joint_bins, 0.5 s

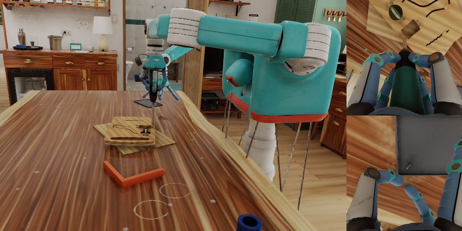R joints 40 94 -63 108 -92 63 -52, 359 -500 795, 0 0 -100, -20 -98 0, 7, tips 0 -10 111, 93 0 111, 0 10 111, -92 0 112. L joints 100 13 -76 76 -84 88 85, 423 -72 947, 0 0 -100, 100 4 0, 24, tips 0 19 122, 17 0 122, 0 -19 123, -21 0 123. Torso joints 399. Base. Camera 477 953 1166, -12 -95 -30, -99 12 5

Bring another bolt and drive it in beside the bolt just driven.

128 128 128 128 128 128 128 15 128 128 128 128 128 128 128 128 128 128 128 128 127 127 127 127 127 127 128 19 128 128 129 128 128 128 128 128 128 128 128 128 127 128 128 128
